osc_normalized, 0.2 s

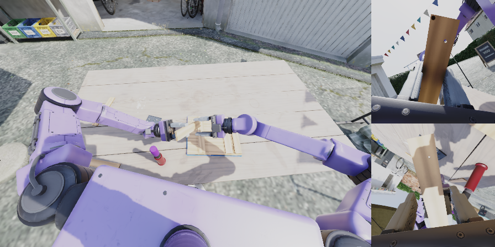R 401 24 959, 0 91 -42, -71 -30 -64, 58. L 354 73 989, -1 -91 42, -71 -29 -64, 37. Base. Camera 116 16 1466, 49 11 -86, 22 -97 0

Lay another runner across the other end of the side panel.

[0.001, 0.040, -0.015, 0.000, 0.000, 0.000, -0.23, -0.002, 0.000, 0.002, 0.000, 0.000, 0.000, 0.43, 0.000, 0.000, 0.000]
